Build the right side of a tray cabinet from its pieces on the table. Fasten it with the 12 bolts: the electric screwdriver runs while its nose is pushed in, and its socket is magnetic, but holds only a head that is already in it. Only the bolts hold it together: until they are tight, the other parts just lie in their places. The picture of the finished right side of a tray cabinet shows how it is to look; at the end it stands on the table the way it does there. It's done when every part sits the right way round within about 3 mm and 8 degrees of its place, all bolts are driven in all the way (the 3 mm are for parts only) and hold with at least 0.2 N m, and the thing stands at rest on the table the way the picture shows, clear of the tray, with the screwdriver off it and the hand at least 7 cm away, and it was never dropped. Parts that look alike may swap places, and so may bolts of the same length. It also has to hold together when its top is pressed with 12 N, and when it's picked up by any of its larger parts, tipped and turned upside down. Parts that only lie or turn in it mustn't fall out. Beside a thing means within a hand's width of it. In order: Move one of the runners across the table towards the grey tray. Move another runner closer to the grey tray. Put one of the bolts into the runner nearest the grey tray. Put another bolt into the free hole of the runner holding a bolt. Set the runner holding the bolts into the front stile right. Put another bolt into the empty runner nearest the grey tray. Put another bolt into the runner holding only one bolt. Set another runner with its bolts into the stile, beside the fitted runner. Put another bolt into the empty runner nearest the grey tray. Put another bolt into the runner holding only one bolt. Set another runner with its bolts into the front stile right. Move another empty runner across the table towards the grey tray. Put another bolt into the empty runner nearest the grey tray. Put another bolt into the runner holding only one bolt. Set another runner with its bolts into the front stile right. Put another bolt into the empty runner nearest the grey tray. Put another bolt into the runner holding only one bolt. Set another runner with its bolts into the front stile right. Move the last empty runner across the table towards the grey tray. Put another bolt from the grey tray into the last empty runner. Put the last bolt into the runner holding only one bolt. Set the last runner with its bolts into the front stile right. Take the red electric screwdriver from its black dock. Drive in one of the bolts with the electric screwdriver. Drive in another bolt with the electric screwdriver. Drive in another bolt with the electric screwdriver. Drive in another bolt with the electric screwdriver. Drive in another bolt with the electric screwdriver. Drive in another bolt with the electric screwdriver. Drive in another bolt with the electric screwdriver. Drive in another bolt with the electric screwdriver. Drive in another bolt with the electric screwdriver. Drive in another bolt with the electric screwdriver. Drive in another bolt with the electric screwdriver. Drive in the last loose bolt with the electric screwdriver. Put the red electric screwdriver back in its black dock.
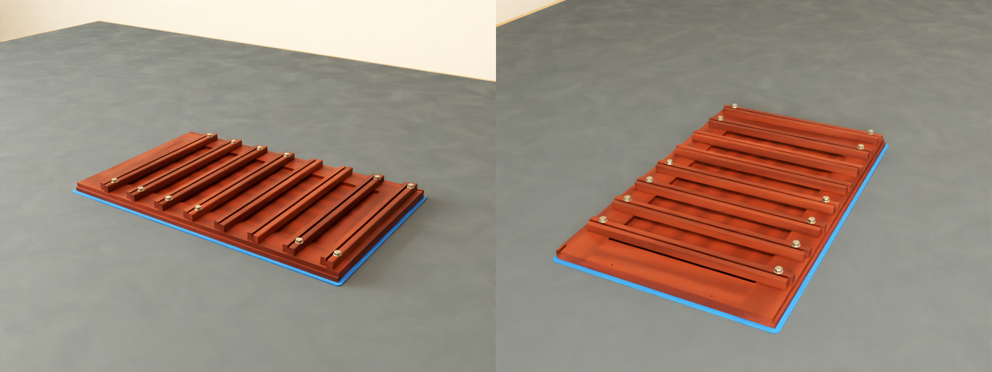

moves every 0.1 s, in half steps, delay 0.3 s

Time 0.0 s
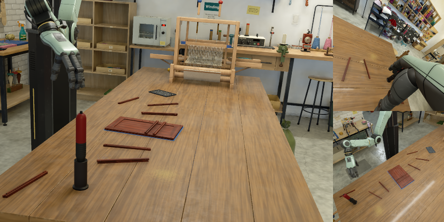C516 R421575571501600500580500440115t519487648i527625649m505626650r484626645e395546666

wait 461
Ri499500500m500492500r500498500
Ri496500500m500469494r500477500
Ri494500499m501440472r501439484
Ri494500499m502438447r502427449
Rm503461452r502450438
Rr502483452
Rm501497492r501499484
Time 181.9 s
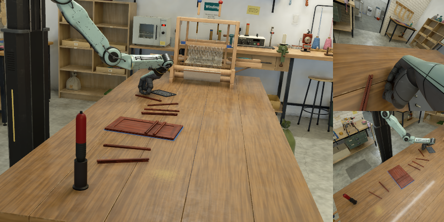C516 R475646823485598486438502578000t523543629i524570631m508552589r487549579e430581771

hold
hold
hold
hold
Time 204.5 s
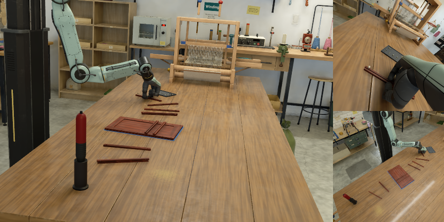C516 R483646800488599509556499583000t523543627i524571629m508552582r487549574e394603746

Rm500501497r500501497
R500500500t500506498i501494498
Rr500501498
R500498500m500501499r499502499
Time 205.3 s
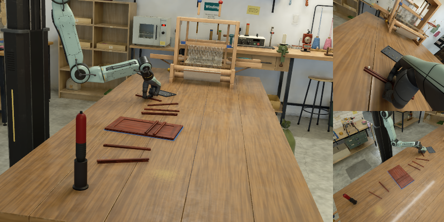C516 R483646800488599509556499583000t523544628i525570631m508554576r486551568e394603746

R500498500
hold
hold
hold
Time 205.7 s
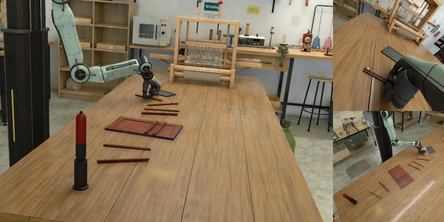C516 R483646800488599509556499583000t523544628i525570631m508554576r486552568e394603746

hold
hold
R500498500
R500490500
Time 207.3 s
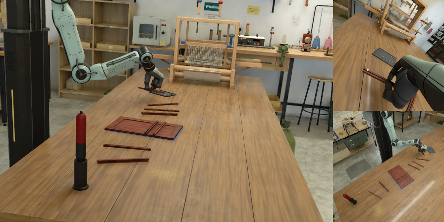C516 R487631788488599510564500577000t522544628i525570631m508554576r486552568e397603744

R514496459500512500500
R514498459499512501500
R514500459499510501500
R514500459500510500500
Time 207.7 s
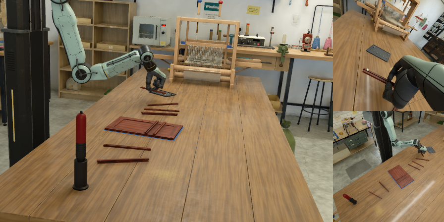C516 R490629780488599511569500572000t522544628i525570631m508554576r486552568e398603743

R512500458500510500500
R512500458499510501500
R511500459499510501500t502506498
R511500459500512500500
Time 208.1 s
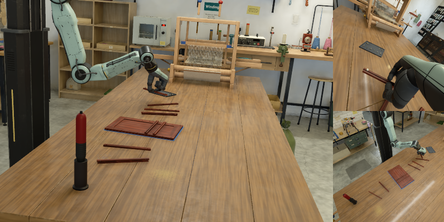C516 R493629771489599512575501566000t522544628i525570631m508554576r486552568e399602741

R511500459500512500500
R509500458499510501500
R509498458499510501500
R512498458500510500500
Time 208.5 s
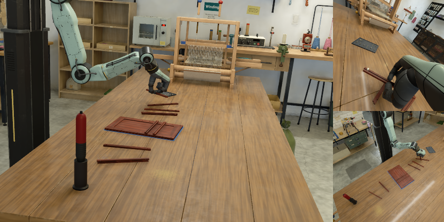C516 R496629762489599513580501560000t523544629i525570631m508554576r486552568e399602738

R512498458500510500500
R509500458499510501500
R508500456499510501500
R509500458501512501500
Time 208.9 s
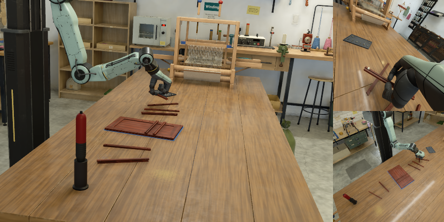C516 R498629753490598514585501553000t523544629i525570631m508554576r486552568e401602736

R509500458501512501500t500505497
R509500458500510500500
R509498458499510499500
R508498456499510501500
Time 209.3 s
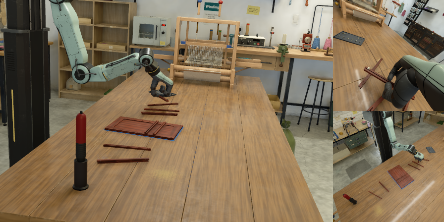C516 R501629744490598515589502546000t523544629i525570631m508554576r486552568e402601734

R508500456499510501500
R510500455500510500500
R509500458500510500500
R507500458499510501500
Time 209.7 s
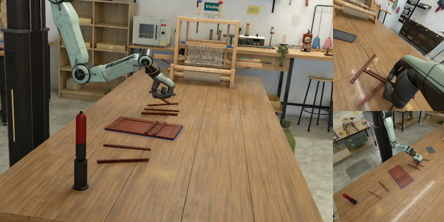C516 R503629734490598516592503539000t523544628i525570631m508554576r486552568e404600731

R507498458499510501500
R508498456500512500500
R508498456500512500500
R507500455500510500500
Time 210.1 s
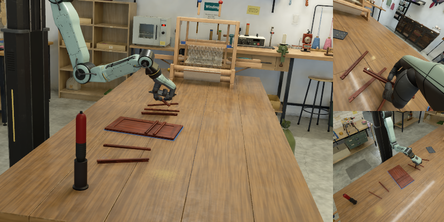C516 R505629725491598517595503532000t523544628i525570631m508554576r486552568e405599728

R507500458500510500500
R507500458499510501500
R505500456499510501500
R505500456500510500500
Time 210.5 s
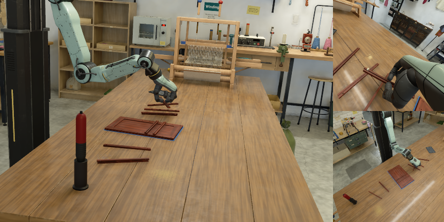C516 R507629715492598518597503524000t523544628i525570631m508554576r486552568e407598725

R505498456500510500500
R507498458500510500500
R507498458500510500500
R504500458500510500500
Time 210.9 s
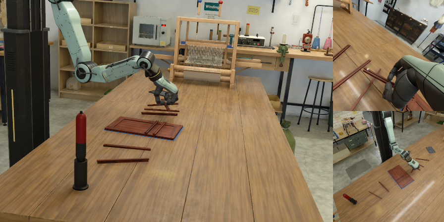C516 R508629705493598519599504516000t523544628i525570631m508554576r486552568e409597722

R502498456500512500500
R502498456499512501500
R504500455499510501500
R504500458500510500500
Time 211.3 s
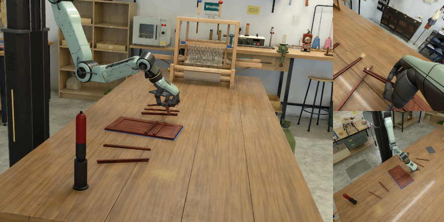C516 R509629696494598520600504509000t523544628i525570631m508554576r486552568e411595718

R504500458500510500500
R502500456500510500500
R502500456500510500500
R502498456500510500500
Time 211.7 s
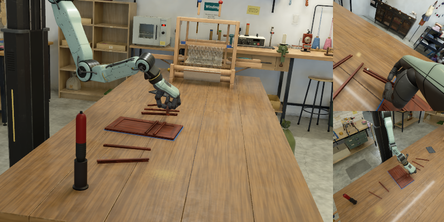C516 R510628685495598521600505499000t523544628i525570631m508554576r486552568e413593713

R504502458499510501500
R504506458499510501500
R502508456500510500500
R500510456499512499500
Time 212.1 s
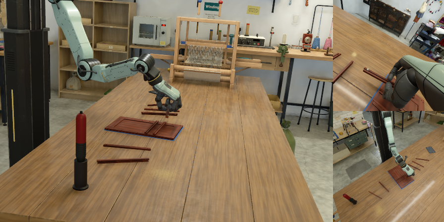C516 R511628675497598522600505492000t523544628i525570631m508554576r486552568e414591709

R500512459499510499500
R500514459500510500500
R500518462500510500500
R499526465500508500500t501505498
